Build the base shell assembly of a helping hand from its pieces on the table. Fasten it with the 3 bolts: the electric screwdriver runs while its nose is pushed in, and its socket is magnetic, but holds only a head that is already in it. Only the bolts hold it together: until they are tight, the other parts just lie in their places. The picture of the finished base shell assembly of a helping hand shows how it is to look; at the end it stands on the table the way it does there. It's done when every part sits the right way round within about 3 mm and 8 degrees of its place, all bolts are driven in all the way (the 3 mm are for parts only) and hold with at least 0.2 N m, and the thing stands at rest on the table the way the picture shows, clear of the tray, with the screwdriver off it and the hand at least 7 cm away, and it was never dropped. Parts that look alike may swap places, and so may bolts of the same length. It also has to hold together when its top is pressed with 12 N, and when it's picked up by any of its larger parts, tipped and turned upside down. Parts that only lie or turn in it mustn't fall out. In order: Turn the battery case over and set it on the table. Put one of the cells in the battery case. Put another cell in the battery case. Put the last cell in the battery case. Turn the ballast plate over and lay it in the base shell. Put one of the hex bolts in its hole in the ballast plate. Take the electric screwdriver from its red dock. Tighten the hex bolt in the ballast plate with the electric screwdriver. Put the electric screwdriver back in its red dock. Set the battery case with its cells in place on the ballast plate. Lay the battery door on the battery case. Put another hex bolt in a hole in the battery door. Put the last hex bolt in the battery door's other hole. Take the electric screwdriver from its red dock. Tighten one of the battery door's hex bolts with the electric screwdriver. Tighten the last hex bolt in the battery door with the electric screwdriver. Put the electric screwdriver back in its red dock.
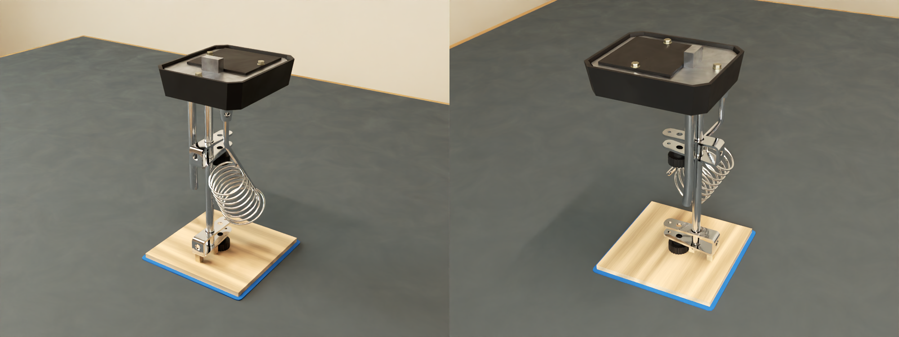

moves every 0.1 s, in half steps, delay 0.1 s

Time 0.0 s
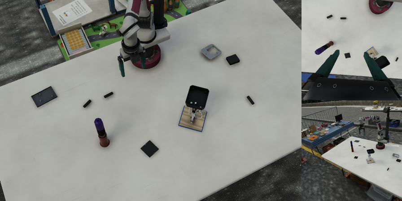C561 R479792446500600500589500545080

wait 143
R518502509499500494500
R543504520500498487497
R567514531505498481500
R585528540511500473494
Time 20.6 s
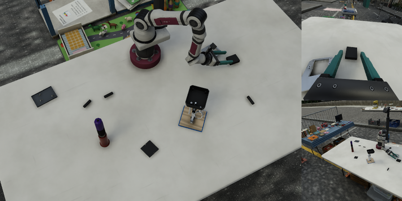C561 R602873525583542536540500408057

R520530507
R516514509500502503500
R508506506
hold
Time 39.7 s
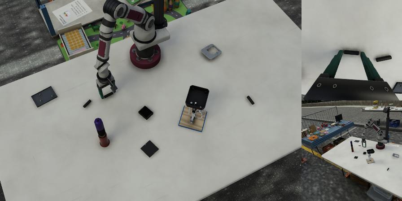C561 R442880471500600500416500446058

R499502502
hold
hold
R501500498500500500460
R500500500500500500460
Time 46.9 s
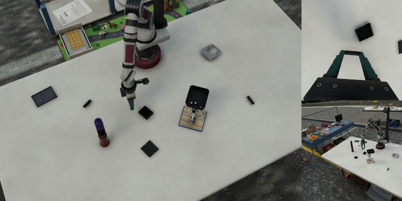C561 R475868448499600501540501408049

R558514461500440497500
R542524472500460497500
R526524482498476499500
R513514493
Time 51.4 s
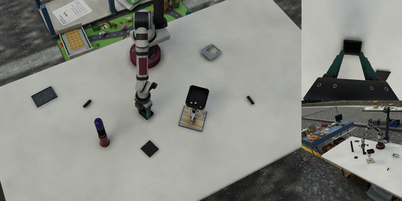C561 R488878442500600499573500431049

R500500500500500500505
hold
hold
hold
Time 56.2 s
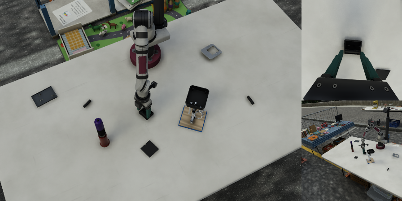C561 R487874442500600499571499429054

R419458516503546500500
R408468518500552500500
R406476521502556501500
R408478525502560501500
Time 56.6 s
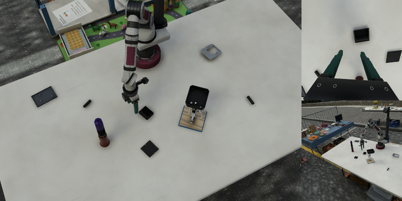C561 R472866445501600499548499412058

R408482525500562503500
R406486521500562503500
R406490521503562502504
R406496524503560502500
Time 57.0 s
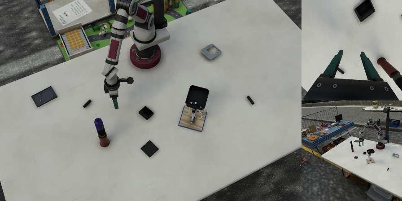C561 R450862451501600499499499400058

R405500526500560503500
R407502530500558503497
R410506529500552503500
R415512526500546503500
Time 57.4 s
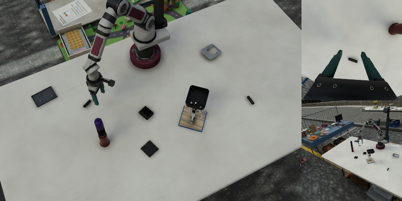C561 R430862457501600500457500410059

R427520520502536504500
R450528512502524504500
R472526507500514503500
R488514503
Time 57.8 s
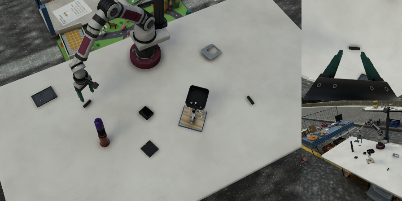C561 R417866460501600500438500422059

hold
hold
hold
hold
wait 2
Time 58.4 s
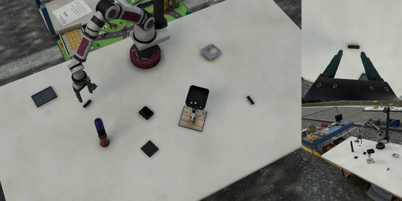C561 R416867460500600500436500423059

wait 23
R500512497
R498532493500496500500
R496546489500494500500
R496548489500496500500
R498540493500496500500
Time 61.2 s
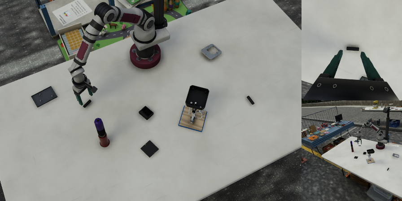C561 R415875459500600500438500421059

R500528497
R500516500
R500508500
R500502500
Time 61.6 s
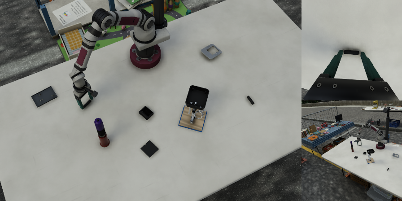C561 R415880458500600501439501421059

hold
hold
hold
R500500500500500500460
R500500500500500500460
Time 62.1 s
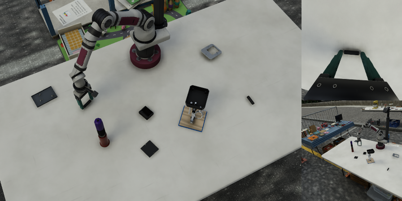C561 R415880458500600500439500421059

R500500500500500500460
R500500500500500500490
R500500500500500500490
R500500500500500500490
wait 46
R503492500500498500500
R512468497500494500500
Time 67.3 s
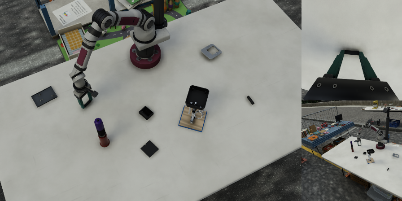C561 R415880458500600500439500421048

R532452491500484500500
R563454483500468500500
R589464475501452498500
R600476471501444496500
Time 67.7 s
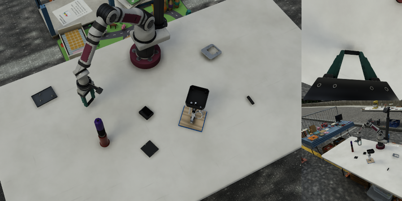C561 R425871456498600500454499411048

R601484469501440496500
R602488472500438497500
R603488473500434497500
R605488472500432497500
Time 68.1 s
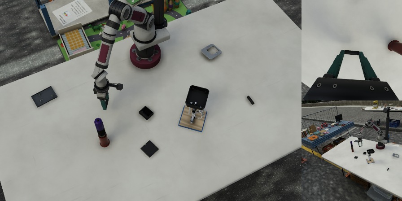C561 R444868450499600500492500400048

R606492473501434496500
R609498475501436496500
R605504477500438497500
R597512476500442497500
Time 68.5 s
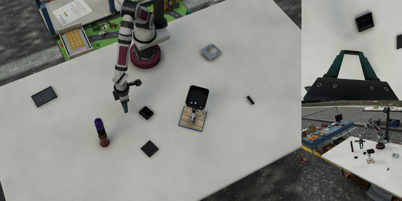C561 R470866444499600500546501411048

R580520478501452496500
R557526485500468497500
R533526493500480497500
R515514497
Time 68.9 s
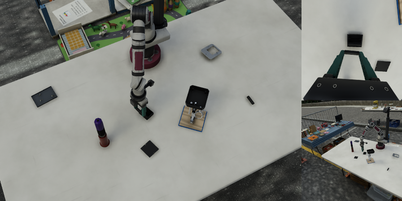C561 R484870440500600501569501428048

hold
R500500500
hold
hold
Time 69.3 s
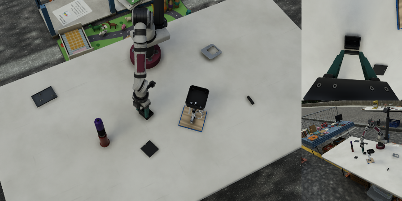C561 R486871440501600501572500431048

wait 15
R508506509497500498500
R520514520494500495500
R523518523492500494500
R518518519494500495500
R510516513
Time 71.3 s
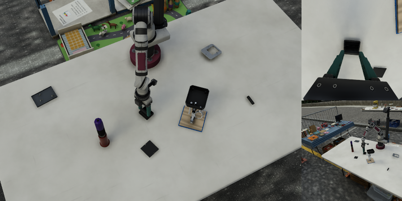C561 R489874443503600497572495431048

R501512508500498497500
R498508503
R497504500503500502500
R497504500505502506500
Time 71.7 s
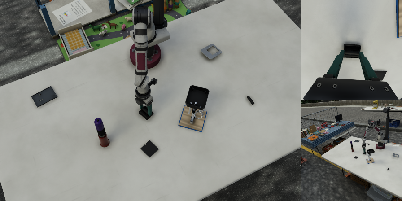C561 R490877445505600495573493432048

R500504500505500506500
R503504500505500506500
R503506500
hold
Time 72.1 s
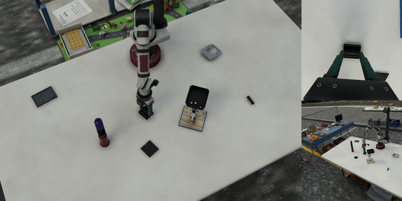C561 R490878445500600500572500431048

hold
R500500500
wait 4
R500500500500500500514
R500500500500500500506
hold
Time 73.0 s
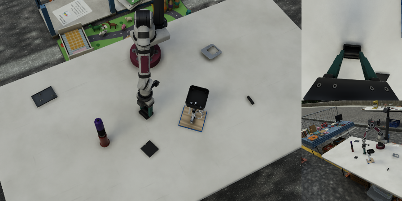C561 R491878445500600500572500431048

hold
hold
hold
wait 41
R502490504
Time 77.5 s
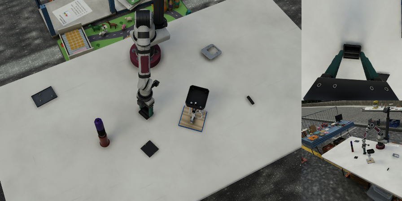C561 R491878445500600500572500431054

R503466512
R511448528500502500504
R526446552500504497500
R539450568501504496500
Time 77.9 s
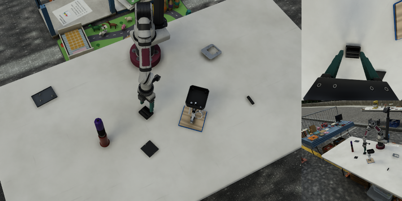C561 R492870450500600499571499430054

R550452573501504496500
R558454572499500494500
R570458566500496493500
R583462556503492492500
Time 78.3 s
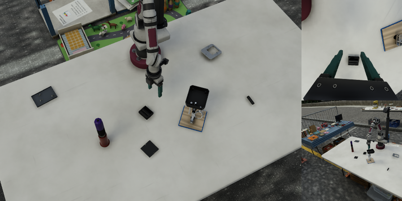C561 R506859467504600497571495430058

R592468545503490492500
R600476531504490491503
R602482515504492491500
R602488505506496489500
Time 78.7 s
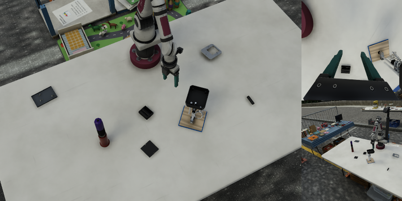C561 R524853473507600498575493434061

R603496500506500489497
R604502499506504489500
R607506499507508490500
R606508496507510490500
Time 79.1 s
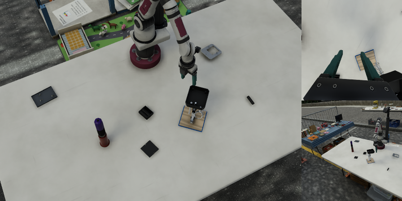C561 R549853474513599503573492432058

R606510490507512490500
R604510486507514490500
R606512483507516490500
R608514484506518492504
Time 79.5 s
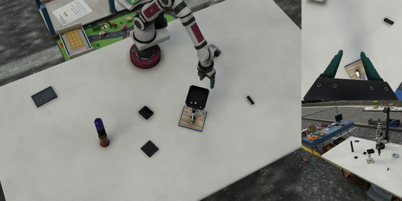C561 R568855472517598506567493426058

R605516487508518493500
R601520489508516493500
R597522488508514493497
R591522489505514494500
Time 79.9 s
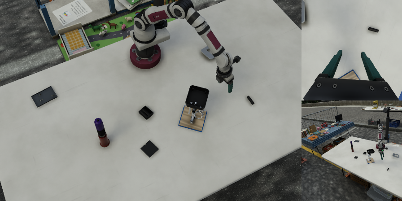C561 R593859469520597511556497417060

R586522490505512494500
R577522491504510495500
R566520490504508495500
R554520491502506497500
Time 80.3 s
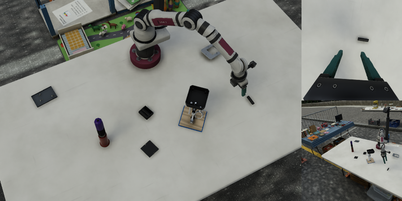C561 R609864467523597513549500413059

R539522495502504497500
R525522497
hold
R506504499
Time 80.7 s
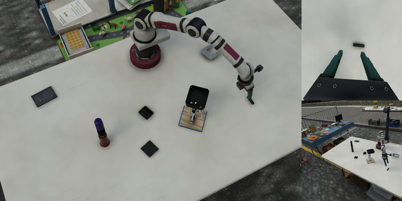C561 R615868466524596514548501412059

hold
R500500500
hold
hold
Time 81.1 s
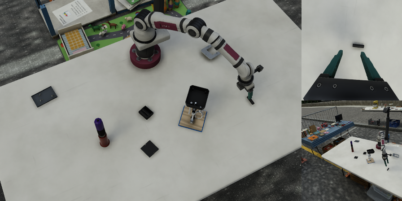C561 R615868466524596513548500412059

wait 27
R502500497
R510500490500502500500
R516500482
R520502477500502500500
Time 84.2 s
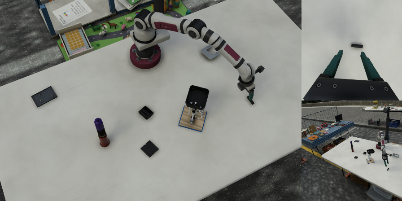C561 R617868464524596513547500412059

R521502476
R520500477498502499500
R513500483
R510500487
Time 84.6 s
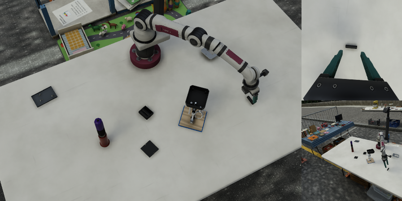C561 R621868460524596512546500411059

R508500493
R505502494500502500500
hold
hold
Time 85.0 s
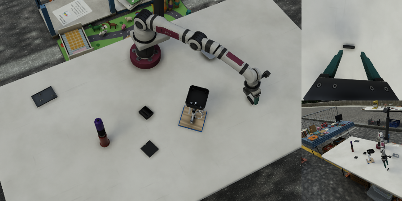C561 R622868459524596512545500411059

R503500500
hold
hold
hold
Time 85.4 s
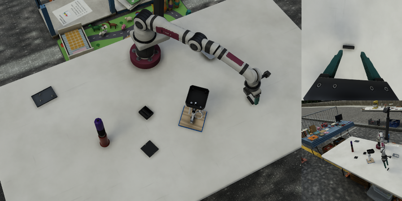C561 R622868458524596512545500411059

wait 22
R501512508
R504530518
R506542522
R506548522
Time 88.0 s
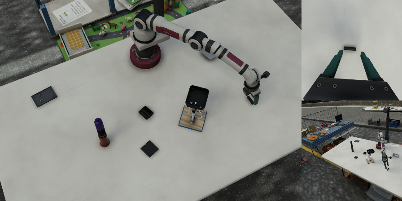C561 R623874462524596512545500411059

R506540515
R505526506
R504514501
hold
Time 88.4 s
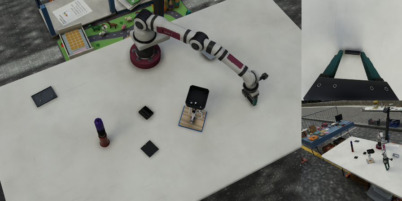C561 R624880464524596512545500411059

hold
R500500500498500499460
R500500500500500500460
R500500500500500500460
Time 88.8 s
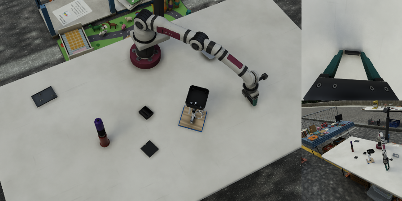C561 R624880464524596512545500411049

R500500500500500500490
R500500500500500500490
R500500500500500500490
hold
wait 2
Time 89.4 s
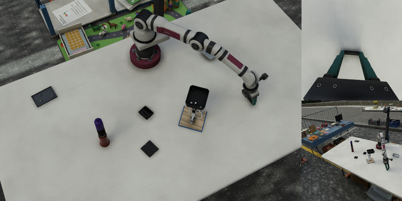C561 R624880464525596512545500411048

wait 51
R500498500
R499482502500498500500
R495464504500494500500
R484460505497488500500
R473468509496480499500
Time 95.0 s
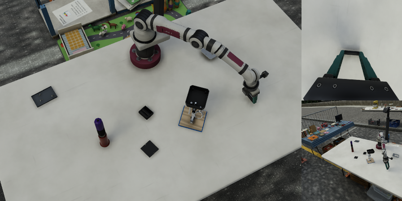C561 R622874464524596512549498413048

R463470512493474500500
R456466514491468498500
R448462516488460499500
R442458513487454500500
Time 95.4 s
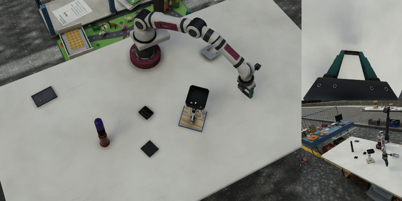C561 R613867467524596511568491428048

R435456513487444500500
R429454514484436501500
R423456512483432499500
R420460509483428499500
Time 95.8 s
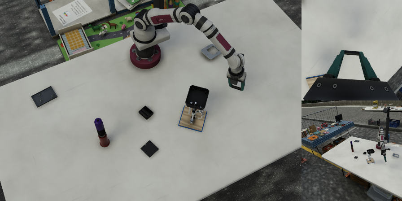C561 R598857469522597509592482467048

R420464506483428502500
R419468504483428502500
R415472503483426502500
R412478503483426502500
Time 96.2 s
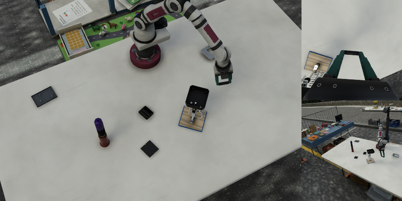C561 R583851470520598507597480515048

R413480502485426503500
R416482501486426505500
R412486496485426506500
R407492490485426506500
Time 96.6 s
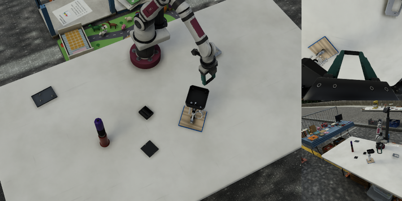C561 R562846471515599504569486571048

R407498487486426505500
R408506485488426506500
R407516484487426507500
R403522482488428509500
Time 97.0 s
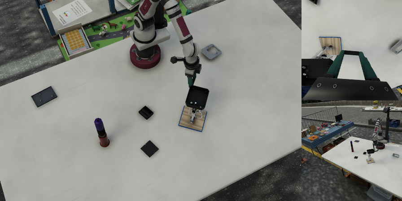C561 R544847468512599502528495596048

R402528480491430508500
R403532479491434508500
R404538474493438510500
R405542470496440509500
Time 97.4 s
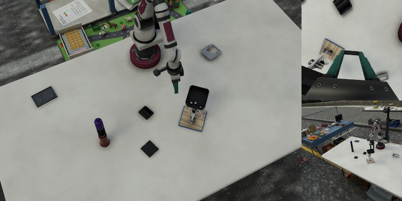C561 R524853464508600500478501598048

R410546466496446509500
R415548463497452508500
R421550462498456506500
R429550461498462506500
